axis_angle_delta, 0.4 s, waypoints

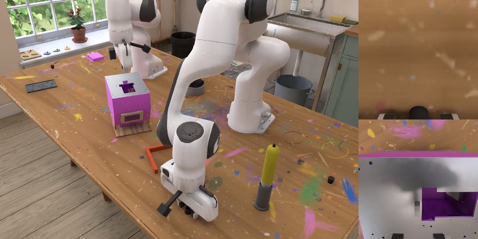R 408 0 253, 0 2 -100, 41 91 1, 28. L 579 535 19, 0 0 -100, 0 -100 0, 42. Camera 1031 974 735, -58 -61 -54, -73 69 0

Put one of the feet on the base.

right position: 0.0 0.0 0.0
left position: -0.1 -0.1 0.0; rotation: 0.48 0.60 -0.64 0.1; gripper: 0.0
